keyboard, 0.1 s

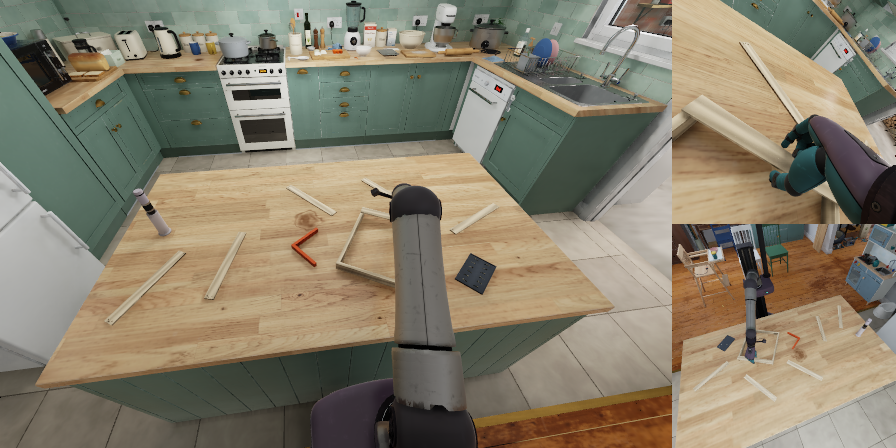R 250 746 779, 0 100 0, 37 0 93, 24, tips 15 20 124, 15 74 126, 7 43 74, -10 41 65, -22 39 59. Base. Camera 790, 0 71 70, 100 0 0

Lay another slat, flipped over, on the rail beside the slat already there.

> r8
